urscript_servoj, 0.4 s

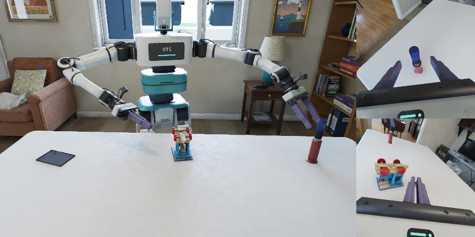R joints 60 72 -90 115 -64 -2 -60, 520 -166 167, 65 67 -35, 75 -62 22, 6. L joints 79 54 -82 62 -126 50 -133, 704 548 189, 63 33 -71, 46 -89 -1, 90. Torso joints 369. Base. Camera 1511 -280 642, -89 22 -40, 24 97 0
servoj([1.0446, 1.2515, -1.5728, 2.0021, -1.1166, -0.0338, -1.0551]) # right
rq_move(243) # right
servoj([1.3720, 0.9478, -1.4351, 1.0760, -2.2044, 0.8806, -2.3278]) # left
rq_move(75) # left
set_torso([0.369])
set_base([0.000, 0.000, 0.0000])

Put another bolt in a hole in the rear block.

servoj([0.7130, 1.0381, -1.2506, 1.9498, -1.1434, -0.1318, -0.9887]) # right
rq_move(255) # right
servoj([1.3744, 0.9485, -1.4344, 1.0774, -2.2033, 0.8832, -2.3293]) # left
set_torso([0.367])
set_base([0.000, 0.000, -0.0004])
